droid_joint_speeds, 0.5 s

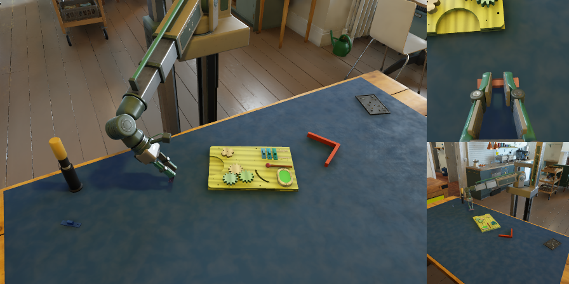R joints 44 76 117 115 36 -87 70, 600 -350 74, 30 51 -80, 87 -50 1, 17. Torso joints 693. Base. Camera 1321 -543 872, -66 32 -67, 44 90 0

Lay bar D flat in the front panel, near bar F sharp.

[-0.38, 0.02, 0.024, 0.024, -0.32, -0.47, -0.79, 0.86, 0.000, 0.000, 0.000, 0.000]
